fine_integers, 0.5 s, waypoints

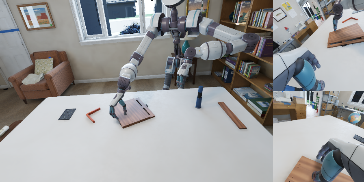R 995 -69 57, 10 33 -94, 85 -52 -10, 47, tips 22 24 153, 30 91 155, 6 92 155. L 562 247 175, 0 0 -100, -100 1 0, 46, tips 21 -24 153, 29 -91 155, 6 -91 154. Base. Camera 1666 562 760, -72 -50 -49, -53 85 -9
99538,-6928,5660,-25130,-13827,-3631,4680,2189,2411,15341,3011,9110,15491,597,9153,15466,56188,24704,17532,22081,-22311,-60,4644,2135,-2424,15307,2943,-9065,15500,597,-9150,15443,0,0,0

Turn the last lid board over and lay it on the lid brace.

96328,-11288,5799,-27096,-14562,551,4663,2176,2394,15341,3010,9116,15492,598,9139,15463,56177,24792,17750,22082,-22312,-60,4635,2127,-2458,15302,2941,-9128,15513,599,-9156,15451,2,0,0
